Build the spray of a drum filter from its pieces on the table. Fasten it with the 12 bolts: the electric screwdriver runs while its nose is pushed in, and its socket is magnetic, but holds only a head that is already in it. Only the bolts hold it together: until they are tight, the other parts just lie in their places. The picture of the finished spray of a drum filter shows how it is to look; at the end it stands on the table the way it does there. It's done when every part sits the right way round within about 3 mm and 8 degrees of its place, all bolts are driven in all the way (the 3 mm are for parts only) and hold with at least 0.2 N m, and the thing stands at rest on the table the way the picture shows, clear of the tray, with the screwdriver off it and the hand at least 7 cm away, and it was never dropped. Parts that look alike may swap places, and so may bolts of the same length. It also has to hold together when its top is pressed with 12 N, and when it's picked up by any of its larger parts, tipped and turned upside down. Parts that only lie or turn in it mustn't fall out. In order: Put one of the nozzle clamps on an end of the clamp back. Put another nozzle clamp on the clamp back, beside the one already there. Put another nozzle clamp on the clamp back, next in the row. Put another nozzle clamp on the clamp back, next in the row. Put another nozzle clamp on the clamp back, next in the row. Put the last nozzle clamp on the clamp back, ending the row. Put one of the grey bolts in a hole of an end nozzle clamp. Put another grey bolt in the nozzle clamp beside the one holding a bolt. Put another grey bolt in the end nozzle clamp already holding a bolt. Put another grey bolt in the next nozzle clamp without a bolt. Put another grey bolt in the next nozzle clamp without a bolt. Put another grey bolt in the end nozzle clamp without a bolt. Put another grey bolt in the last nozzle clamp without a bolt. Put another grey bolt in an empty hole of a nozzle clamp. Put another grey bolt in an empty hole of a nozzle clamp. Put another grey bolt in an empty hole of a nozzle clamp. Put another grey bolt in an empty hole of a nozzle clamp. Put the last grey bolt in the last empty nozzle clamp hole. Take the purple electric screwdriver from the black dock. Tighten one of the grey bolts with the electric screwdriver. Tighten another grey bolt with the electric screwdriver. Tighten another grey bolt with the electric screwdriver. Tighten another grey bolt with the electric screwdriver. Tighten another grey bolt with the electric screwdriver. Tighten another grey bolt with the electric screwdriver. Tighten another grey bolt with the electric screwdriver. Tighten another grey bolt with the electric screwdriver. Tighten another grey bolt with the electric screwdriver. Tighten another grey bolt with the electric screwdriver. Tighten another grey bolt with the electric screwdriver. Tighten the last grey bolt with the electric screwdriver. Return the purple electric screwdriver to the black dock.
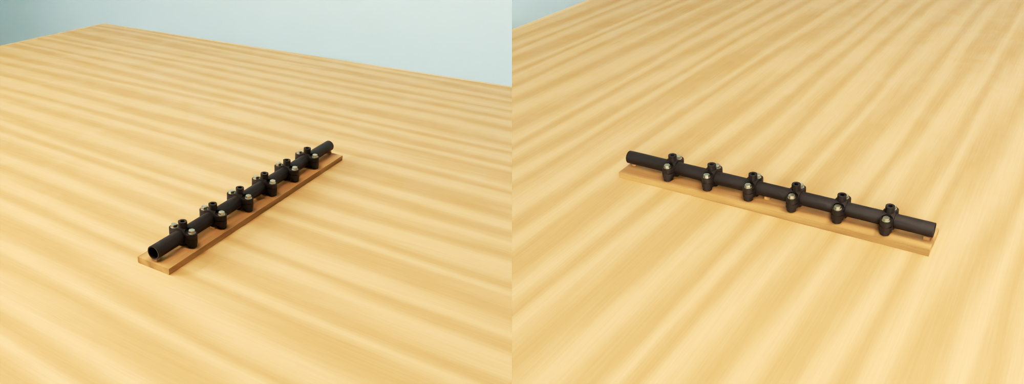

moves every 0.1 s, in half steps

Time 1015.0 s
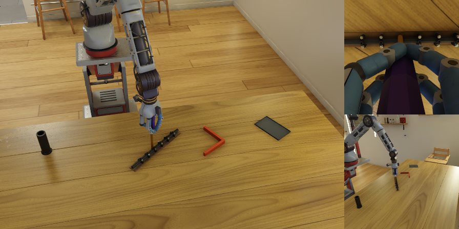C540 R480743523502600501562498578000t521499643i518509646m482505644r482494645e453602568

hold
hold
hold
R500512502r500534476
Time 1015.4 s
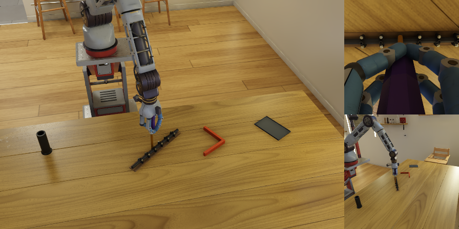C540 R480743523502600501562498578000t521499643i518509646m482506644r482494645e453602568

hold
Rt497519488r500533477
hold
hold
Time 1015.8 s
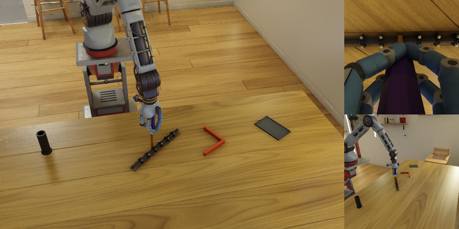C540 R480743523502600501562498578000t521499643i518509646m482505644r482494645e453602568

hold
hold
hold
hold
